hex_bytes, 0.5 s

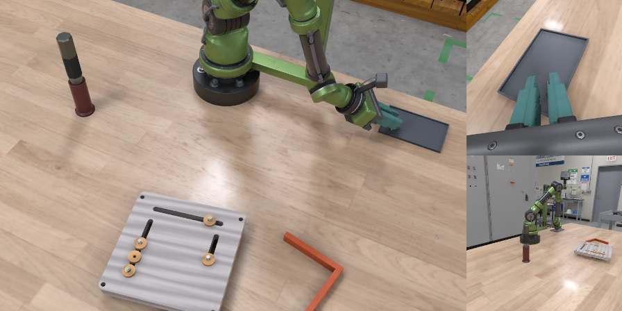R 378 919 868, 83 55 9, 11 0 -99, 15. Camera 957, 0 77 64, 100 -1 0

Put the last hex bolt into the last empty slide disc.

77880887181C7FF7F1D67
